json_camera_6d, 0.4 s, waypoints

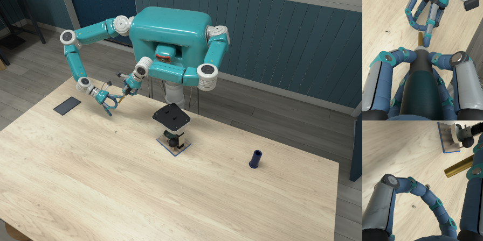R -369 -79 1379, 79 55 26, -17 61 -78, 0, tips 0 -4 111, 85 0 117, 0 6 111, -82 0 118. L -279 -160 1261, -52 41 75, -64 -77 -2, 22, tips 0 17 122, 20 0 123, 0 -18 123, -16 0 123. Base. Camera 1079, -1 -67 -74
{"right": {"position": [-0.369, -0.079, 1.379], "rotation": [0.585, -0.574, -0.573, -0.167, 0.606, -0.777], "gripper": 0.000, "thumb": [0.000, -0.004, 0.111], "index": [0.085, 0.000, 0.117], "middle": [0.000, 0.006, 0.111], "ring": [-0.082, 0.000, 0.118]}, "left": {"position": [-0.279, -0.160, 1.261], "rotation": [-0.562, 0.493, -0.664, -0.643, -0.765, -0.023], "gripper": 0.022, "thumb": [0.000, 0.017, 0.122], "index": [0.020, 0.000, 0.123], "middle": [0.000, -0.018, 0.123], "ring": [-0.016, 0.000, 0.123]}, "base": [0.000, 0.000, 0.000]}

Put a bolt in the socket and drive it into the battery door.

{"right": {"position": [-0.369, -0.079, 1.379], "rotation": [0.587, -0.579, -0.566, -0.162, 0.600, -0.783], "gripper": 0.000, "thumb": [0.000, -0.002, 0.109], "index": [0.092, 0.000, 0.113], "middle": [0.000, 0.000, 0.106], "ring": [-0.089, 0.000, 0.114]}, "left": {"position": [-0.286, -0.154, 1.271], "rotation": [-0.561, 0.492, -0.666, -0.643, -0.765, -0.024], "gripper": 0.008, "thumb": [0.001, -0.005, 0.109], "index": [-0.014, 0.001, 0.100], "middle": [0.006, 0.014, 0.100], "ring": [0.012, 0.001, 0.104]}, "base": [0.001, 0.000, 0.000]}
